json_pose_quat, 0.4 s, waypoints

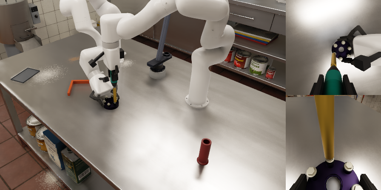R 395 10 23, 13 85 -51, 99 -15 0, 84. L 398 55 206, 0 0 -100, -34 -94 0, 32. Camera 1080 887 861, -59 -55 -59, -68 73 0
{"right": {"position": [0.395, 0.010, 0.023], "rotation": [0.321, -0.661, -0.566, -0.375], "gripper": 0.084}, "left": {"position": [0.398, 0.055, 0.206], "rotation": [0.001, 0.985, -0.172, -0.001], "gripper": 0.032}}

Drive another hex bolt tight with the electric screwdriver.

{"right": {"position": [0.395, 0.009, 0.023], "rotation": [0.322, -0.662, -0.564, -0.374], "gripper": 0.080}, "left": {"position": [0.399, 0.052, 0.214], "rotation": [0.000, 0.986, -0.167, 0.000], "gripper": 0.000}}
